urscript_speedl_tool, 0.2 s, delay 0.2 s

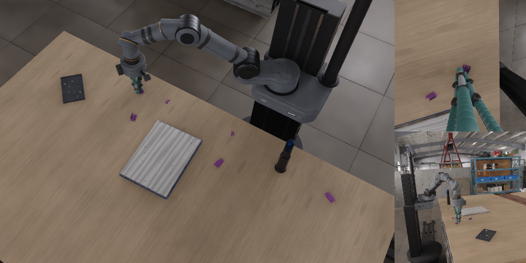R -240 1451 1140, 0 100 1, 8 -1 100, 5. Base. Camera 1475, 1 84 54, 100 -2 0

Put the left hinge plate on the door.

speedl(in_tool([-0.012, -0.019, -0.050, 0.00, 0.00, -0.26]), a=5)
rq_move(251)
set_base([0.000, 0.000, 0.00])
